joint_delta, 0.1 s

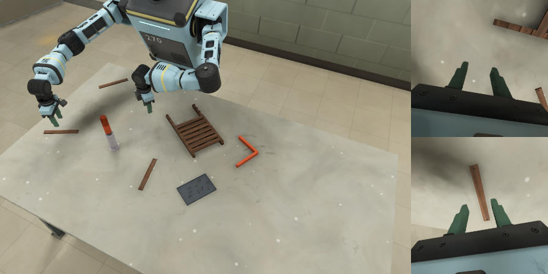R joints 96 26 -71 48 71 -87 83, 655 -291 85, 0 -1 -100, 89 45 0, 46. L joints 108 28 -99 113 -97 78 -129, 404 69 109, -4 -6 -100, 57 82 -7, 46. Torso joints 430. Base. Camera 1223 787 1118, -58 -28 -76, -44 90 0

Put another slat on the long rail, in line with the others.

R498495500490499504495493
